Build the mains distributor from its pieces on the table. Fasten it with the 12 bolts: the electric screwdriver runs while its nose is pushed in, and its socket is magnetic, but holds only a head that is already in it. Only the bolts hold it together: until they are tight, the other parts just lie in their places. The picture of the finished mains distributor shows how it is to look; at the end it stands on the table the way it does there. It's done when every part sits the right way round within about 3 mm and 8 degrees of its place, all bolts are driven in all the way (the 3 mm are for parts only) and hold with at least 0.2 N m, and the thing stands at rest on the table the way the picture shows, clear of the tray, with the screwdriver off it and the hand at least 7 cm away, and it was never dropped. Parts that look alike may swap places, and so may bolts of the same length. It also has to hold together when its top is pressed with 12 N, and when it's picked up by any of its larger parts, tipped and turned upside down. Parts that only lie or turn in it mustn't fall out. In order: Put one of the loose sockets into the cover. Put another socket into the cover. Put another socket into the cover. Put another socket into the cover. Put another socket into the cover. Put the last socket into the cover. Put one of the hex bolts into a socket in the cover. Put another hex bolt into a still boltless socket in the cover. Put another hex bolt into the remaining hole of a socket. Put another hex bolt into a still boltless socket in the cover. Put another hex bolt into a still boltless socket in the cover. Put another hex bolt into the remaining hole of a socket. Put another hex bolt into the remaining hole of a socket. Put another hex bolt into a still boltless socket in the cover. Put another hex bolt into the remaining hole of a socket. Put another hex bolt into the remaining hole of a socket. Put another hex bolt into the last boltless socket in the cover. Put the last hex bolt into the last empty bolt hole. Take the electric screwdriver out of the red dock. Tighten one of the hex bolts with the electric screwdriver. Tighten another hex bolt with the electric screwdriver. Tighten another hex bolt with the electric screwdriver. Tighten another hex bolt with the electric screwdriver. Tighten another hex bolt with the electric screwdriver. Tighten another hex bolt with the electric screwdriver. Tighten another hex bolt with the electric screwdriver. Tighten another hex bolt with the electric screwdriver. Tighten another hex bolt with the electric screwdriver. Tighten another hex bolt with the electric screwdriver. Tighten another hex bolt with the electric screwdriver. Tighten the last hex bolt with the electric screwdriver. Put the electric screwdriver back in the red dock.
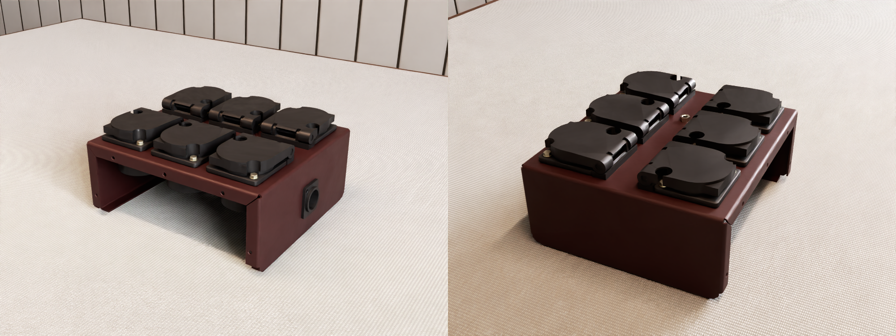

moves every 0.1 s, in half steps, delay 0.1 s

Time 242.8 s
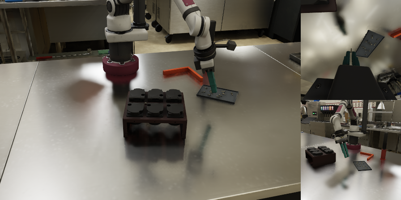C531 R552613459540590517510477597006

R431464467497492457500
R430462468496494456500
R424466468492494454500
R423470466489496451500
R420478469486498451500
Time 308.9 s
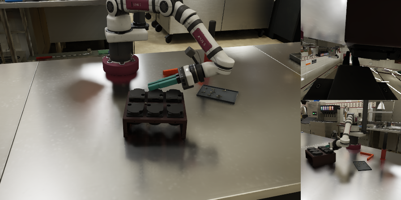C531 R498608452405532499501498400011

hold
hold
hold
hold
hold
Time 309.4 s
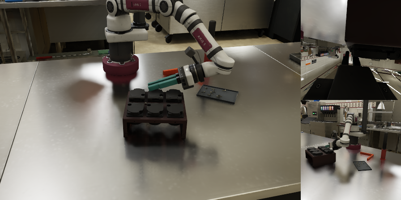C531 R498608452405533499501499400010

hold
hold
hold
hold
hold
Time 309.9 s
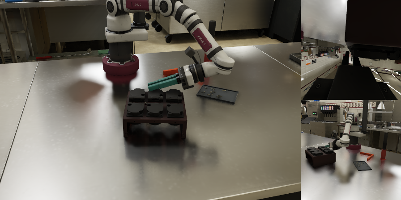C531 R498608452405533499501499400010

hold
hold
hold
hold
hold
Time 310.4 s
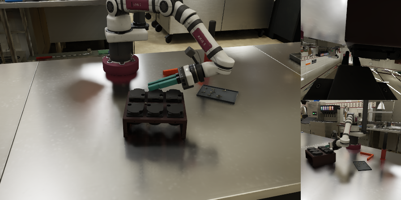C531 R498608452405533499501499400010

hold
hold
hold
hold
hold
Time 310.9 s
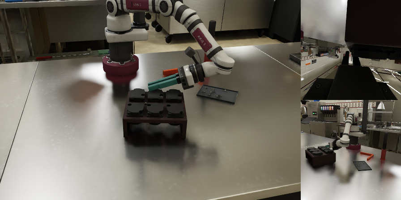C531 R498608452405533499501499400010

hold
hold
hold
hold
hold
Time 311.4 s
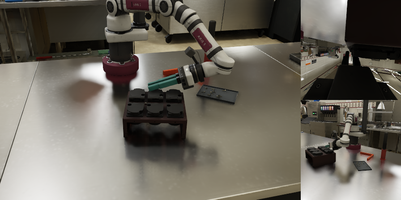C531 R498608452405533499501499400010

hold
hold
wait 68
R500500500
R507494502504498499500
R515484505507494496500
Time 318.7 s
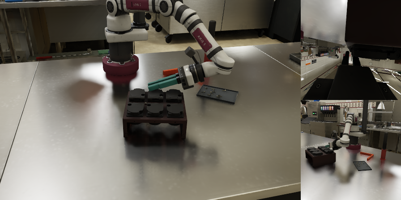C531 R498608452406533499501499400010

R527480513515486493500
R537480521523480490500
R544488526531474487500
R549500532535468483500
R550508536537464481500
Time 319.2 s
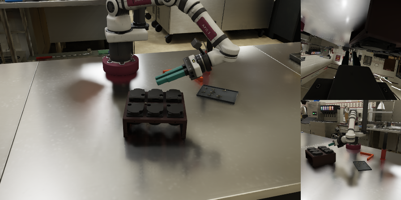C531 R507604457410542490519518404010

R551512535538464480500
R553516531538464477500
R555518529537464476500
R553520531536464477500
R552522532536462477500
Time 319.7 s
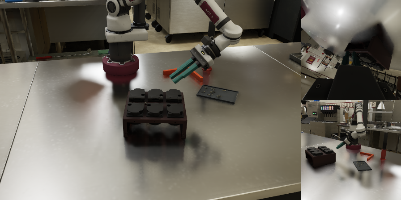C531 R523609467427565478558542431010

R552522532536462474500
R550524533536462474500
R550526536534462475500
R550526536533462474500
R550524536533462474500
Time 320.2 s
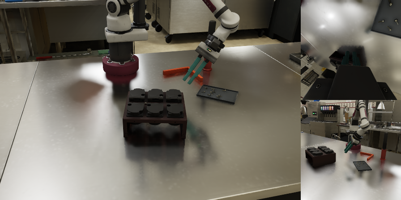C531 R537616476452585480586542471010

R548522537535462473500
R548522537533460471500
R548520537532460472500
R550520539530462471500
R548522540530462471500
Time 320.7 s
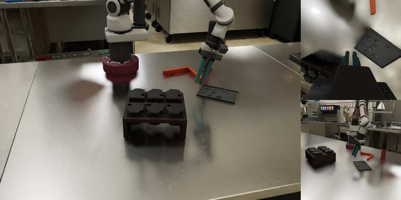C531 R549621486476597492596525511010

R541522536525466473500
R532524528520472477500
R523524520514480483500
R513522512509488489500
R505518506
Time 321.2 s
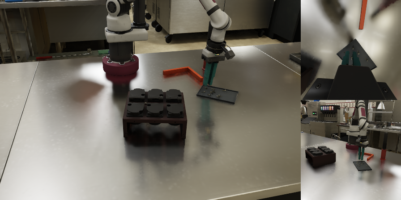C531 R558627494495600506592502538010

R503512503
R501508502
R500506500
hold
hold
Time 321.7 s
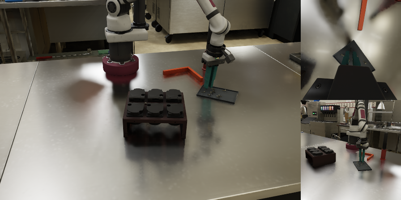C531 R558630494496600507592501539010

hold
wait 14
R500504500
R498512501500502500500
R498516501500504500500
R500514500
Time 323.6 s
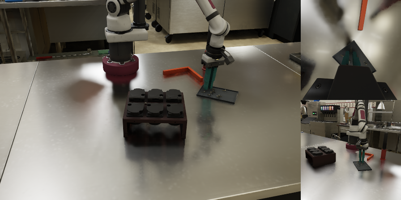C531 R558632494496600507593501538010

R500508500
R500504500
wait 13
R500504500500500500497
hold
hold
hold
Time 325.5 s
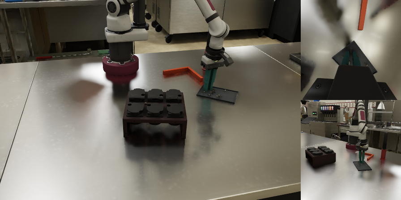C531 R558633494497600507593500538007

R499504498500502500497
hold
R498504501500500500500
R498504501
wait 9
R499494498498502501500
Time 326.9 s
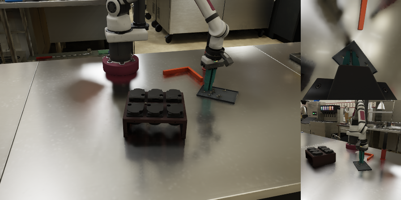C531 R558633494497600507593500537006

R498480491496502501500
R493466477489506502500
R486458459480514504500
R479454436470522508500
R471454414460528508500
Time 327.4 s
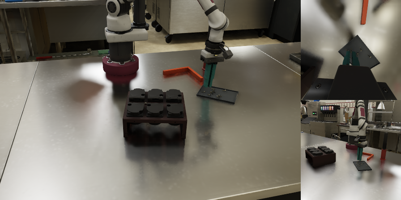C531 R555624486494600494596507527006

R466456403453530509500
R465460398450532509500
R463462397450534509500
R460462399448534511500
R459462401447534509500
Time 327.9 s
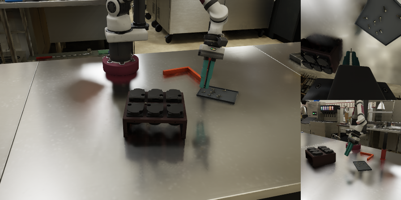C531 R545613459479588457598519492006

R457464402447534509500
R454468402447534509500
R452470399445534510500
R452474399445532510500
R454478402447532509500
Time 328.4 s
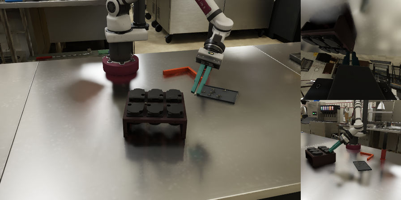C531 R532604430453556431586512451006

R457486413451528508500
R458494430458524507500
R467504449468518506500
R478512469480512504500
R488512484489506502500
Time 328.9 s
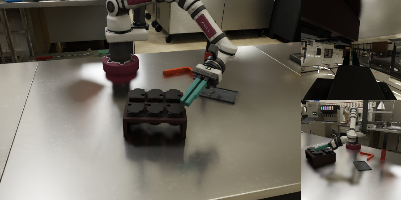C531 R523604416438534429576500435006

R495510494
R497508500
R497508500
hold
hold
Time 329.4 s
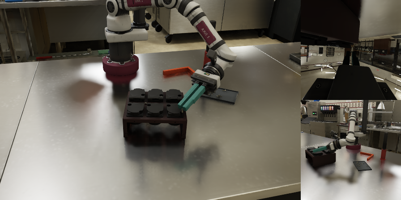C531 R523606416438533429575499434006

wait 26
R500502500
R500504500
R499508498
R499510498
R500508500
R500504500
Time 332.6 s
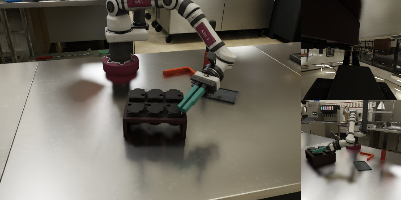C531 R522608416438533429575499434006

R500502500
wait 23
R500500500500500500504
hold
hold
hold
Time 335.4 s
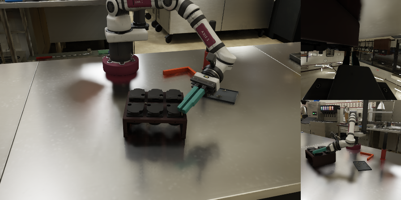C531 R522608416438533429576499434010

hold
hold
hold
hold
hold
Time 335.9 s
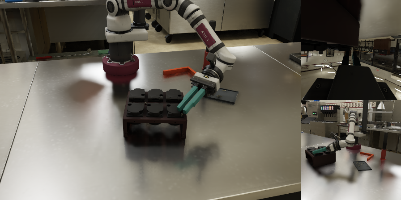C531 R522608416438533429576499434010

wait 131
R504492507500502494500
R509484516499506490500
R516480528497514481500
R521484540496520471500
R527490553494526463500
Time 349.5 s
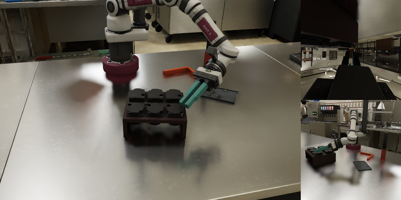C531 R526604421437540433569488428010

R530498562495530457500
R531506566495534454500
R528514566495536454500
R528518566498538454500
R526522567499540456500
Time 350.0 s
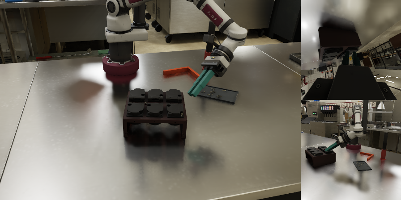C531 R533606438441562449534462414010

R528524569500542457500
R526526567499542459500
R528526566499542459500
R529526564501544459500
R531524563501544459500
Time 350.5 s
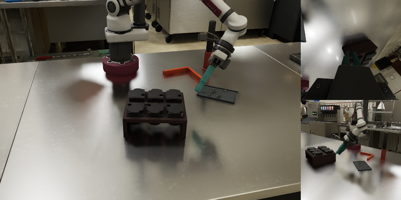C531 R540613456453582468485456411010

R532522562501544459500
R532522562503544461500
R531522560504546462500
R532522562503546463500
R535522562503546463500
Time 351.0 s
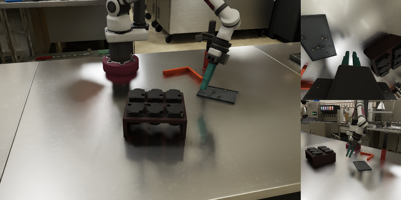C531 R550620474477596484434472430010

R537522561504546462500
R536522559505546464500
R530522550505540469500
R525524541505534475500
R518524527503524482500
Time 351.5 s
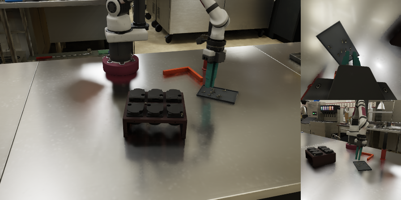C531 R557625486499600490410494456010

R510522518502514487500
R505516509502506493500
R503510503
R500508500
R500506500
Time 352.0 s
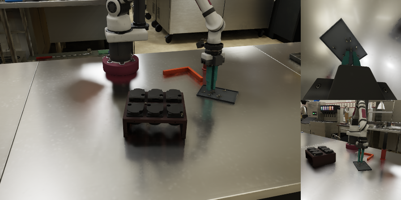C531 R559630489504600491408500462010

hold
R502500499
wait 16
R497502503500502500500
R494504508
R491504511501502502500
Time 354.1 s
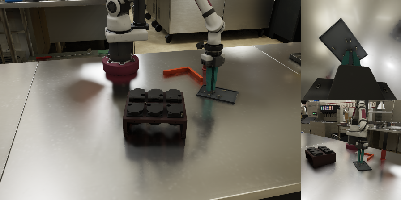C531 R559630489504600491407500462010

hold
R497502503
R500502500500500500490
R500500500
hold
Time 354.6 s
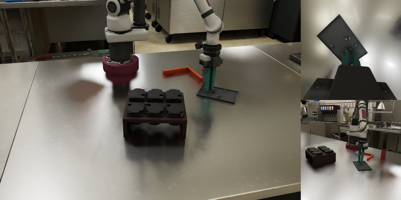C531 R558631490503600491407500463010

hold
hold
R500506500
R500512500
R503510500
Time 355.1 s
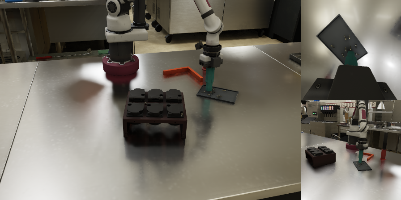C531 R558632490503600492407500463000

R506504500500500500514
R504500502500500500510
hold
R500500500
hold
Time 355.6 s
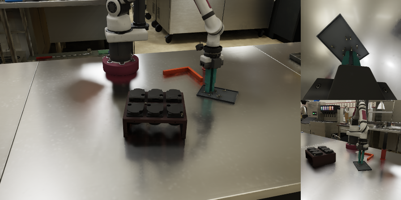C531 R558632490503600491407500463010

R502500496
R505500490
R503502492
R502504496
hold
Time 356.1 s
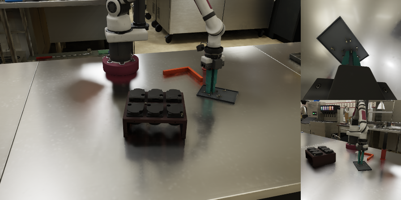C531 R559633489503600492407500463010

hold
R500502500
hold
hold
hold
hold
hold
hold
hold
hold
hold
hold
hold
hold
R500502500500500500497
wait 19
R496496498500502500500
R493482495503504500500
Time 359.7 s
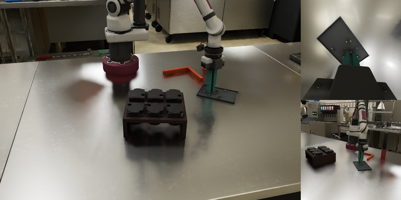C531 R559632489503600492407500463007

R482470489508510501500
R469464479516516500500
R457462471526524499500
R444464466536532495500
R438464462542538493500
